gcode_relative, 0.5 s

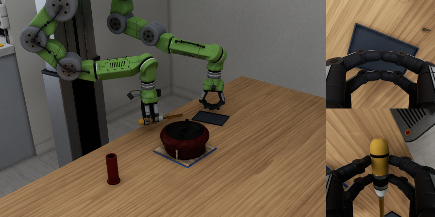R 317 -8 56, 1 0 -100, -75 66 -1, 22, tips 19 -20 145, 18 18 144, -18 19 144, -18 -20 145. L 502 213 52, -1 -12 -99, -91 -41 5, 0, tips 18 7 130, 18 -6 130, -18 -6 130, -18 6 130. Base. Camera 1258 -1321 883, -50 75 -43, 84 54 -4

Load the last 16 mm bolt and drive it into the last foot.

T1 G91 G1 X-50.9 Y-35.0 Z-21.7 A0.2 B-0.4 C-0.4 S7.3
T2 G91 G1 X-27.4 Y-64.9 Z6.9 A5.3 B3.8 C43.9 S9.2
T2 M100 (thumb) 0.6 4.7 1.3
T2 M100 (index) 0.0 -5.9 1.5
T2 M100 (middle) 0.0 -5.9 1.2
T2 M100 (ring) 0.0 5.7 1.1
